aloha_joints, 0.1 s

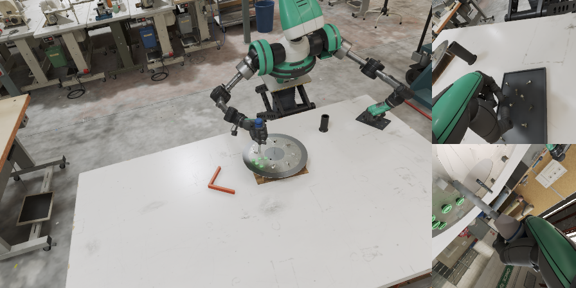R joints 14 55 16 100 110 -42 -144, 624 -411 177, 99 -9 -8, 8 99 -14, 0, tips 35 64 103, 20 36 70, 6 35 71, -9 31 67, -21 29 64. L joints 63 41 -38 75 93 -106 -94, 527 244 10, 1 0 -100, 50 87 0, 2, tips 18 -35 107, 18 -60 108, 6 -43 74, -10 -40 66, -21 -39 59. Torso joints 151. Base. Camera 1561 -770 1064, -75 12 -66, 26 96 -13
[1.106, 0.714, -0.670, 1.311, 1.617, -1.851, -1.642, 0.02, 0.018, -0.035, 0.107, 0.018, -0.060, 0.108, 0.006, -0.043, 0.074, -0.010, -0.040, 0.066, -0.021, -0.039, 0.059, 0.239, 0.962, 0.277, 1.744, 1.913, -0.725, -2.512, 0.00, 0.035, 0.064, 0.103, 0.020, 0.036, 0.070, 0.006, 0.035, 0.071, -0.009, 0.031, 0.067, -0.021, 0.029, 0.064, 0.151, 0.000, 0.000, 0.000]

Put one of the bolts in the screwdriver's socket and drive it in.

[1.107, 0.714, -0.670, 1.312, 1.617, -1.851, -1.641, 0.02, 0.018, -0.035, 0.107, 0.018, -0.060, 0.108, 0.006, -0.043, 0.075, -0.010, -0.040, 0.066, -0.021, -0.039, 0.059, 0.232, 0.953, 0.287, 1.750, 1.913, -0.726, -2.524, 0.00, 0.034, 0.066, 0.102, 0.021, 0.045, 0.057, 0.006, 0.043, 0.056, -0.010, 0.040, 0.051, -0.022, 0.039, 0.048, 0.150, 0.000, 0.000, 0.000]
